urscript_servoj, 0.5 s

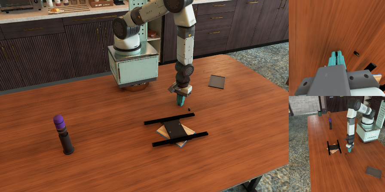R joints -28 54 6 123 -64 5 -26, 308 173 778, 0 0 -100, 86 52 0, 7. Camera 1099 -329 1505, -76 28 -59, 35 94 -1
servoj([-0.4948, 0.9508, 0.0979, 2.1538, -1.1125, 0.0896, -0.4515])
rq_move(235)

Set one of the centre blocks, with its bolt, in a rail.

servoj([-0.4408, 0.9147, 0.1576, 2.1690, -1.1006, 0.1408, -0.4802])
rq_move(255)
